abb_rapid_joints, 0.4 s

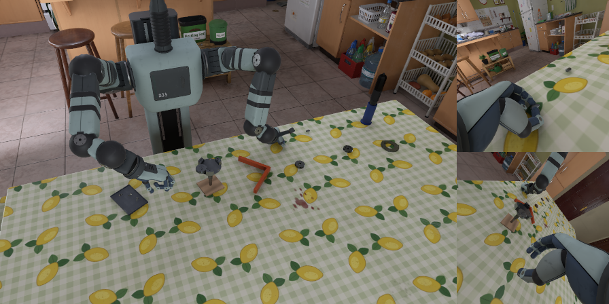R joints 129 8 -7 70 -62 -46 -48, 549 -141 155, -1 0 -100, 3 100 0, 30, tips 12 18 105, 20 61 106, 5 61 105, -8 34 56. L joints 119 15 14 111 67 -28 155, 331 403 -2, 12 56 -82, 98 -21 0, 0, tips 15 -31 89, 15 -49 90, 5 -37 55, -8 -36 48. Torso joints 605. Base. Camera 1210 -169 882, -69 26 -68, 34 94 1
T_ROB_R: MoveAbsJ [129.4,7.6,-7.4,70.0,-61.6,-46.5,-47.5], vmax, fine, tool0;
T_ROB_R: g_MoveTo 30.3;
T_ROB_R: Set_thumb [12.4,17.9,104.5];
T_ROB_R: Set_index [20.2,61.0,105.7];
T_ROB_R: Set_middle [5.4,60.5,105.5];
T_ROB_R: Set_ring [-8.3,33.8,55.8];
T_ROB_L: MoveAbsJ [118.6,15.4,13.5,111.2,66.6,-27.9,154.9], vmax, fine, tool0;
T_ROB_L: g_MoveTo 0.0;
T_ROB_L: Set_thumb [14.5,-31.0,89.2];
T_ROB_L: Set_index [15.4,-48.5,90.5];
T_ROB_L: Set_middle [5.3,-37.4,54.5];
T_ROB_L: Set_ring [-8.4,-35.7,48.4];
Set_torso [605.1];
Set_base [0.0,0.0,0.0];

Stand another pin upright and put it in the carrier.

T_ROB_R: MoveAbsJ [129.5,7.6,-7.4,70.0,-61.6,-46.4,-47.5], vmax, fine, tool0;
T_ROB_R: g_MoveTo 30.0;
T_ROB_R: Set_thumb [12.2,17.9,104.5];
T_ROB_R: Set_middle [5.4,60.3,105.6];
T_ROB_R: Set_ring [-8.2,33.8,55.9];
T_ROB_L: MoveAbsJ [120.7,16.5,13.3,111.7,66.3,-29.2,152.2], vmax, fine, tool0;
T_ROB_L: g_MoveTo 0.1;
T_ROB_L: Set_thumb [14.6,-33.6,88.2];
T_ROB_L: Set_index [15.3,-46.3,89.5];
T_ROB_L: Set_middle [5.3,-37.6,54.6];
T_ROB_L: Set_ring [-8.4,-35.0,49.1];
Set_base [-0.2,0.3,0.0];
